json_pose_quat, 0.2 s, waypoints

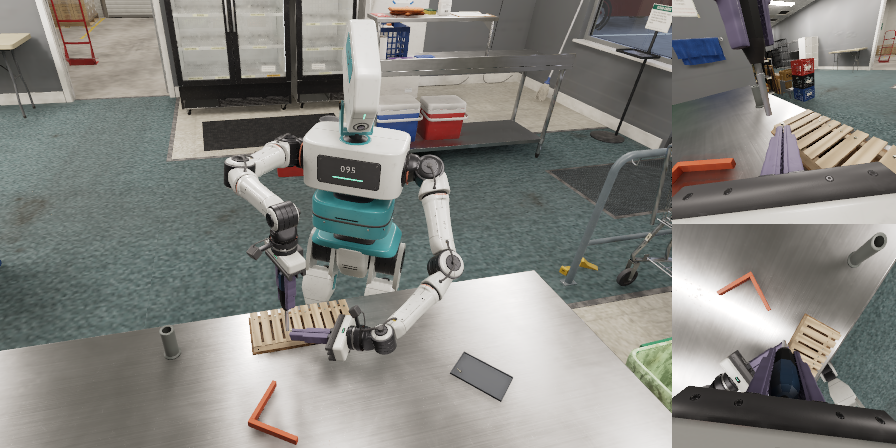R 563 -46 227, 0 0 -100, -64 -77 0, 30. L 544 -32 80, -1 -96 -27, -100 1 0, 2. Base. Camera 1360 302 1035, -80 -22 -55, -28 96 3
{"right": {"position": [0.563, -0.046, 0.227], "rotation": [0.000, 0.940, -0.342, 0.000], "gripper": 0.030}, "left": {"position": [0.544, -0.032, 0.080], "rotation": [0.431, 0.561, -0.564, 0.426], "gripper": 0.002}, "base": [0.000, 0.000, 0.000]}

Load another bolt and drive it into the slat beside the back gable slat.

{"right": {"position": [0.566, -0.044, 0.222], "rotation": [-0.002, 0.940, -0.342, 0.001], "gripper": 0.000}, "left": {"position": [0.565, -0.036, 0.074], "rotation": [0.459, 0.540, -0.538, 0.456], "gripper": 0.000}}
